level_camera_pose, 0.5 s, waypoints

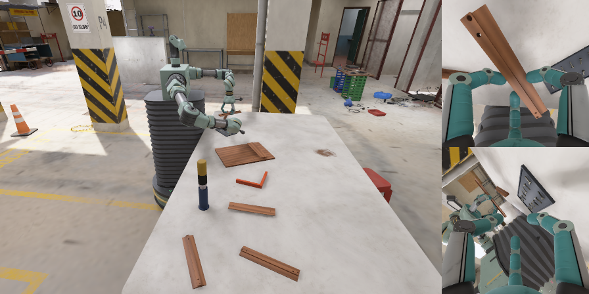R 53 611 1480, -11 38 92, -87 42 -27, 46, tips 0 -31 146, 27 15 146, -26 15 147. L 68 616 1731, 3 100 -5, 50 -5 -86, 34, tips 0 27 133, 20 -12 132, -20 -13 132. Base. Camera 702, 0 47 88, 100 0 0
R513653620489538592413542473046t500500500i500500500m500500500 L517654683503600495550495414034t500500500i500500500m500500500 B500500500

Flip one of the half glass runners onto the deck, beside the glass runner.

R499652638487506599480598491046 L509654679502600494532494405030t500497499i499501499m501501500
